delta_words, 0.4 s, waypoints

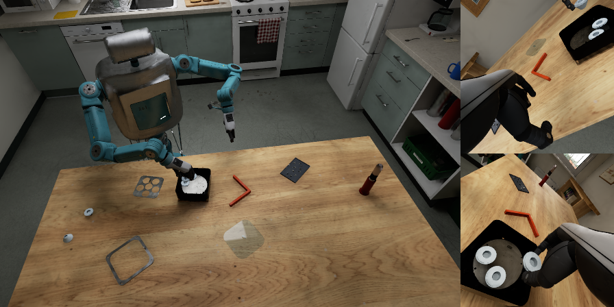R -233 1001 748, 2 100 0, 97 -2 -22, 24, tips 15 19 124, 15 72 125, 7 44 68. L -30 1004 1017, 0 100 1, -29 0 96, 38, tips 15 -11 114, 15 -83 115, 6 -44 74. Base. Camera 1902, -2 75 67, 100 3 0

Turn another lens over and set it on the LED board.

R right 8 down 44 near 9 tipaway 0 close 15t501505499i501496499m500500500 L right 0t499500500i500500500m500500500 B500500500
